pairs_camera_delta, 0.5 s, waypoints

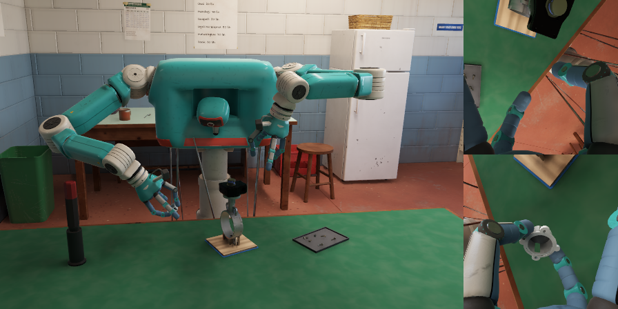R -177 160 1227, 64 68 35, -69 71 -12, 23, tips 0 -19 123, 92 0 112, 0 18 123, -89 0 114. L 86 2 1184, -35 85 40, -93 -28 -22, 35, tips 0 24 123, 96 0 109, 0 -24 123, -94 0 111. Base. Camera 587, 1 -96 -27

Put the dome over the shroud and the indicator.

R: position x=+16 y=-23 z=-43 rotation rx=+10.7 ry=+18.6 rz=-25.4 grip=-15 thumb thumb_x=+0 thumb_y=+1 thumb_z=-1 index index_x=+0 index_y=+0 index_z=+0 middle middle_x=+0 middle_y=-3 middle_z=-1 | L: position x=-88 y=+8 z=-34 rotation rx=+11.4 ry=-31.3 rz=+2.3 thumb thumb_x=+0 thumb_y=+0 thumb_z=+0 index index_x=+0 index_y=+0 index_z=+0 middle middle_x=+0 middle_y=+0 middle_z=+0 ring ring_x=-3 ring_y=+0 ring_z=-2 | base forward=+0 left=+0 turn_left=+0.0
